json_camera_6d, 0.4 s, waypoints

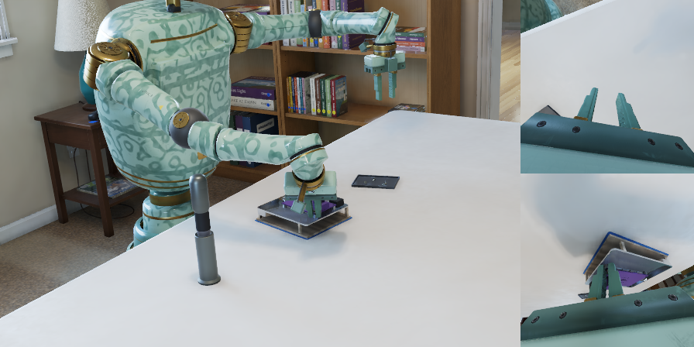R 123 85 1690, 14 61 78, -99 3 16, 6. L 369 -232 2196, 8 94 34, 92 -20 33, 34. Base. Camera 1476, -8 -94 -34
{"right": {"position": [0.123, 0.085, 1.690], "rotation": [-0.076, 0.790, -0.608, -0.987, 0.026, 0.156], "gripper": 0.006}, "left": {"position": [0.369, -0.232, 2.196], "rotation": [-0.378, -0.285, 0.881, 0.922, -0.197, 0.332], "gripper": 0.034}, "base": [0.000, 0.000, 0.000]}

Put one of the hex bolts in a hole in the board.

{"right": {"position": [0.123, 0.081, 1.688], "rotation": [-0.076, 0.790, -0.608, -0.987, 0.025, 0.156], "gripper": 0.010}, "left": {"position": [0.364, -0.226, 2.155], "rotation": [-0.243, -0.311, 0.919, 0.967, -0.154, 0.204], "gripper": 0.034}, "base": [0.000, 0.000, 0.000]}
